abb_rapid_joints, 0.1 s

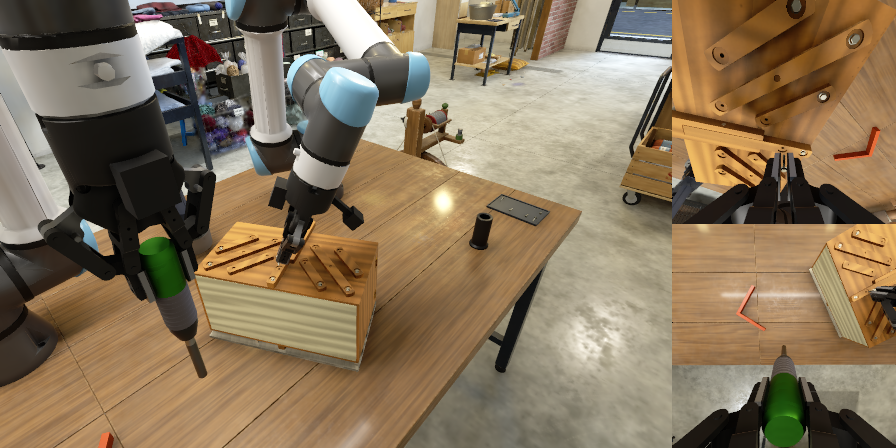R joints 6 3 80 83 90 6, 554 -232 395, 1 0 -100, 0 100 0, 31. L joints 26 12 97 100 69 -111, 437 -10 223, -28 -28 -92, 71 -71 0, 6. Camera 854 -306 619, -58 58 -57, 72 70 -3
T_ROB_R: MoveAbsJ [6.2,3.0,80.1,83.2,90.0,6.4], vmax, fine, tool0;
T_ROB_R: g_MoveTo 31.1;
T_ROB_L: MoveAbsJ [25.9,11.5,96.5,100.2,68.6,-110.8], vmax, fine, tool0;
T_ROB_L: g_MoveTo 6.0;

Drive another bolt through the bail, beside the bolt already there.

T_ROB_R: MoveAbsJ [6.3,3.0,79.9,83.1,90.0,6.4], vmax, fine, tool0;
T_ROB_R: g_MoveTo 21.2;
T_ROB_L: MoveAbsJ [25.9,11.6,96.9,100.7,68.6,-110.6], vmax, fine, tool0;
T_ROB_L: g_MoveTo 0.3;
